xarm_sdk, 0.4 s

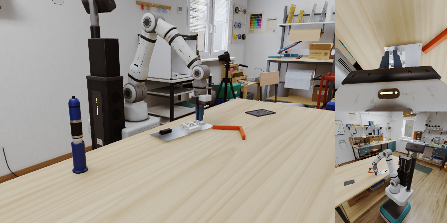R 80 -428 792, 0 0 -100, -23 -97 0, 11. Base. Camera -979 -1077 1147, 75 61 -25, 63 -78 0
arm.set_servo_cartesian([80.3, -428.0, 792.0, -179.7, 0.1, -13.5])
arm.set_gripper_position(85)
base.move(0.0, 0.0, 0.0)

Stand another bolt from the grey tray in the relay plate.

arm.set_servo_cartesian([84.2, -429.8, 803.0, -179.7, -0.3, -13.2])
